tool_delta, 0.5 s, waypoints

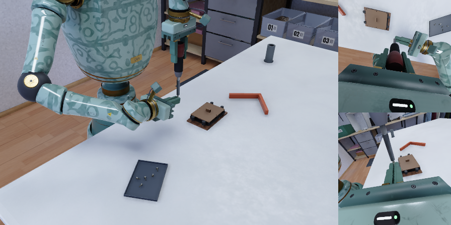R 23 572 936, 65 19 73, 75 0 -66, 2. L 31 415 946, 0 100 0, -66 0 -75, 34. Base. Camera 1446, 0 55 83, 100 0 0

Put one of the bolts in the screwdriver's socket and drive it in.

R506500501500500500498 L500500499500500500490 B500500500
